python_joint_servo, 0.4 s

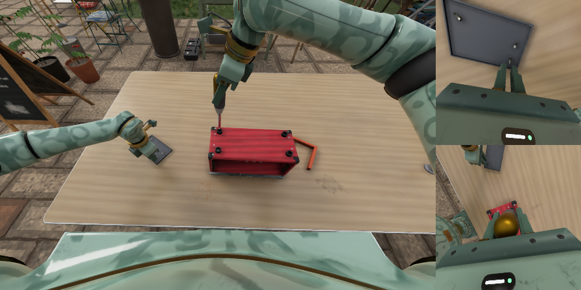R joints 99 23 -79 98 124 -97 26, 480 0 324, 7 34 -94, 98 -19 0, 34. L joints 68 54 -89 102 -137 85 -8, 436 283 34, 0 0 -100, -57 -82 0, 11. Torso joints 329. Base. Head 0 57. Camera 140 0 591, 54 0 -84, 0 -100 0
right.servo_j([1.719, 0.399, -1.373, 1.703, 2.159, -1.699, 0.450])
right.gripper.move(0.034)
left.servo_j([1.185, 0.939, -1.560, 1.772, -2.393, 1.480, -0.141])
left.gripper.move(0.011)
torso.move(0.329)
base.move(0.000, 0.000, 0.000)
head.move(0.000, 0.996)

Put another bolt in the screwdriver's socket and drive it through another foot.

right.servo_j([1.691, 0.406, -1.380, 1.720, 2.122, -1.679, 0.446])
right.gripper.move(0.024)
